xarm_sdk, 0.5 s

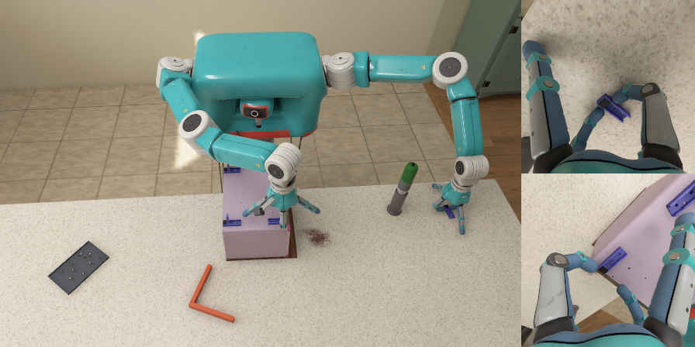R 534 47 193, 0 0 -100, -100 -1 0, 40, tips 0 -27 111, 96 0 109, 0 27 111, -96 0 109. L 399 607 -1, 0 0 -100, -15 99 0, 20, tips 0 17 111, 94 0 110, 0 -17 111, -96 0 109. Base. Camera 1151 -21 1088, -65 2 -76, 3 100 -1
right.set_servo_cartesian([533.7, 47.3, 193.1, 179.8, 0.0, -89.3])
right.set_gripper_position(272)
right.move_thumb(0.0, -27.0, 110.9)
right.move_index(96.0, 0.0, 108.6)
right.move_middle(0.0, 26.8, 110.8)
right.move_ring(-96.2, 0.0, 108.6)
left.set_servo_cartesian([399.2, 607.2, -0.8, 179.7, -0.2, -171.6])
left.set_gripper_position(137)
left.move_thumb(0.0, 17.0, 111.1)
left.move_index(94.2, 0.0, 110.4)
left.move_middle(0.0, -16.7, 110.9)
left.move_ring(-96.2, 0.0, 108.6)
base.move(0.0, 0.0, 0.0)

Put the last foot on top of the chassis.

right.set_gripper_position(271)
right.move_thumb(0.0, -27.1, 111.7)
right.move_index(96.2, 0.0, 108.4)
right.move_middle(0.0, 26.9, 110.7)
right.move_ring(-96.1, 0.0, 108.7)
left.set_servo_cartesian([399.2, 607.9, -1.6, 179.7, -0.2, -171.6])
left.set_gripper_position(0)
left.move_thumb(0.0, 12.7, 109.4)
left.move_index(95.9, 0.0, 108.8)
left.move_middle(0.0, -9.1, 108.9)
left.move_ring(-95.3, 0.0, 109.0)
